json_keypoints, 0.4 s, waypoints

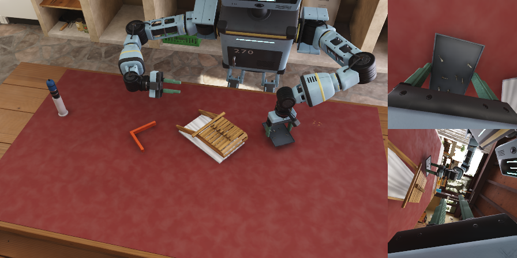R 454 -297 241, 0 100 0, -50 0 86, 30. L 445 160 41, -2 0 -100, 48 -88 -1, 96. Base. Camera 1567 51 1241, -65 -17 -74, -21 98 -3
{"right": {"points": [454.2, -416.9, 241.2, 466.6, -296.9, 219.6, 441.6, -296.9, 262.6]}, "left": {"points": [447.0, 160.1, 161.2, 472.6, 109.3, 40.7, 417.6, 211.1, 41.7]}, "base": [0.0, 0.0, 0.000]}

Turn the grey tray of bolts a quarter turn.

{"right": {"points": [453.9, -417.2, 241.5, 466.2, -297.3, 219.5, 441.2, -297.1, 262.5]}, "left": {"points": [446.5, 159.4, 146.4, 468.3, 115.4, 26.1, 420.7, 202.7, 26.7]}, "base": [0.2, -0.4, 0.000]}
